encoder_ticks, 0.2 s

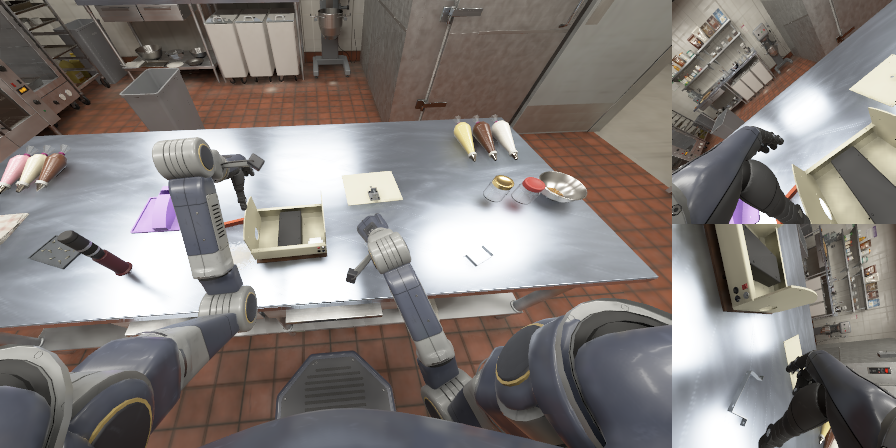R joints 47 2 -68 114 -20 -72 -20, 463 -157 101, 26 -47 -84, 87 48 0, 66, tips 15 -8 124, 15 102 125, 6 43 75, -10 40 67, -22 39 60. L joints -2 39 5 102 -1 -98 -3, 562 204 240, 9 0 -100, -100 1 -9, 96, tips 15 12 123, 21 -106 124, 4 -106 125, -13 -107 122, -28 -104 102. Torso joints 579. Base. Camera 107 -6 672, 59 -4 -80, -7 -100 0
2579,2068,1278,3347,1822,1232,1823,66,15,-8,124,15,102,125,6,43,75,-10,40,67,-22,39,60,2024,2491,2101,3204,2034,928,2010,96,15,12,123,21,-106,124,4,-106,125,-13,-107,122,-28,-104,102,579,0,0,2048

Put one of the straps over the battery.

2583,1918,1330,3328,1745,1402,1651,67,15,-9,125,15,102,125,6,43,75,-10,40,67,-21,39,60,2023,2491,2101,3203,2034,930,2011,96,15,12,123,21,-106,124,4,-106,125,-13,-107,122,-28,-104,102,579,0,0,2048
